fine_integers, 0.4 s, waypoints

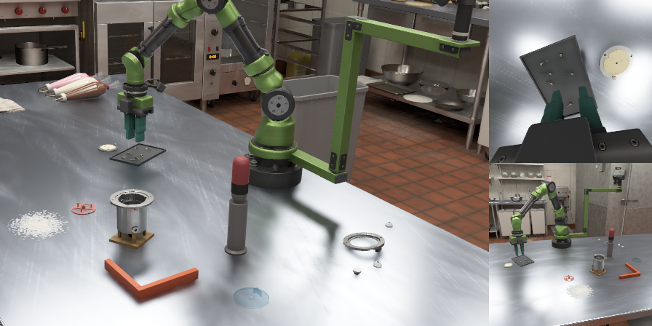R 246 -322 57, 0 -1 -100, 34 -94 1, 26. Camera 1037 1230 657, -57 -74 -36, -81 59 6
24611,-32178,5660,30878,5450,-39,2613

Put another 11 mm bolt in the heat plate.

24379,-30857,5646,28613,12826,-31,2612
